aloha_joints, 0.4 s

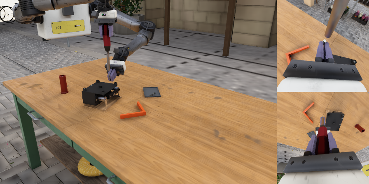R joints 100 10 -88 70 98 -97 -76, 590 0 1169, 0 0 -100, -68 -74 0, 30. L joints 68 34 -95 99 14 -20 -119, 580 14 947, 57 -71 -42, -78 -62 -1, 3. Torso joints 378. Base. Camera 1633 -539 1363, -76 52 -39, 57 82 -2
[1.185, 0.594, -1.666, 1.735, 0.238, -0.343, -2.085, 0.03, 1.741, 0.171, -1.535, 1.229, 1.707, -1.690, -1.330, 0.32, 0.378, 0.000, 0.000, 0.000]

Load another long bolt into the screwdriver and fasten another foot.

[1.183, 0.593, -1.665, 1.733, 0.236, -0.341, -2.085, 0.00, 1.722, 0.171, -1.549, 1.231, 1.696, -1.668, -1.330, 0.00, 0.379, 0.000, 0.000, 0.000]
